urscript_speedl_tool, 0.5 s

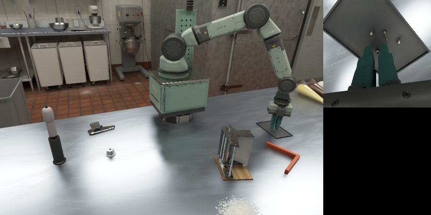R 564 550 921, -1 100 0, 95 1 -30, 11. Camera 579, 1 44 90, 100 -1 0

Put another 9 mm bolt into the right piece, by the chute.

speedl(in_tool([-0.010, 0.001, 0.020, 0.00, 0.00, 0.07]), a=5)
rq_move(225)
